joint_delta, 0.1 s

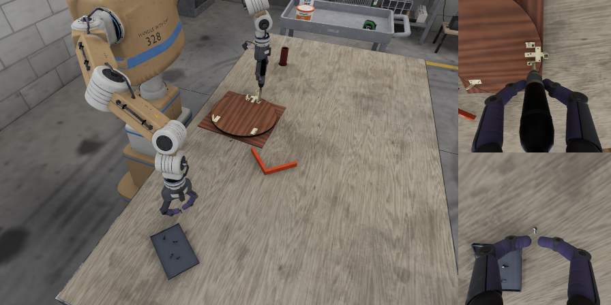R joints 91 48 -123 54 -61 19 46, 431 -527 18, 1 1 -100, 59 81 1, 9, tips 0 -13 130, 0 12 130. L joints 107 4 -114 68 -74 19 60, 482 138 151, 6 3 -100, 7 100 3, 24, tips 0 20 146, 0 -20 146. Torso joints 471. Base. Camera 763 -961 824, -25 65 -71, 93 37 1

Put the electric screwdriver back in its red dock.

R500499500499500501500500t500501500i500500500 L500498499497499502499485t500475489i500535481
